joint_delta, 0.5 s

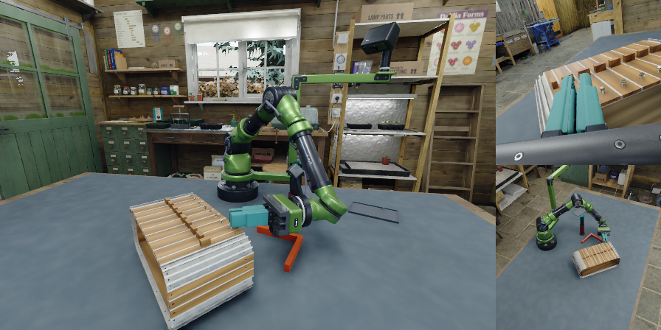R joints -39 54 0 90 -124 123 -76, 465 101 147, 44 -90 3, -89 -45 -3, 6. Camera 864 198 366, -95 -17 -26, -18 98 0

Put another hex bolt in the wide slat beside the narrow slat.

R505503500494503494499494
